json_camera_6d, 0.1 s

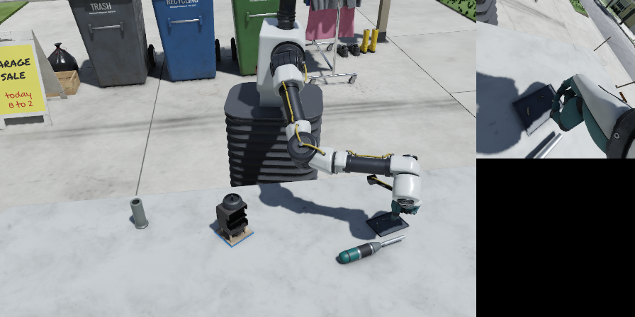R 509 192 1325, -4 81 59, 59 -45 67, 0, tips 18 41 105, 20 54 107, 6 45 63, -10 43 56, -22 42 51. Base. Camera 1750, -6 -81 -58
{"arm": {"position": [0.509, 0.192, 1.325], "rotation": [-0.806, -0.373, 0.460, 0.591, -0.453, 0.667], "gripper": 0.000, "thumb": [0.018, 0.041, 0.105], "index": [0.020, 0.054, 0.107], "middle": [0.006, 0.045, 0.063], "ring": [-0.010, 0.043, 0.056], "little": [-0.022, 0.042, 0.051]}, "base": [0.000, 0.000, 0.000]}

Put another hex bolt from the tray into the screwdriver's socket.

{"arm": {"position": [0.506, 0.190, 1.315], "rotation": [-0.688, -0.481, 0.543, 0.720, -0.362, 0.592], "gripper": 0.000, "thumb": [0.020, 0.053, 0.098], "index": [0.021, 0.042, 0.098], "middle": [0.007, 0.044, 0.063], "ring": [-0.010, 0.044, 0.056], "little": [-0.021, 0.041, 0.051]}, "base": [0.000, 0.000, 0.000]}
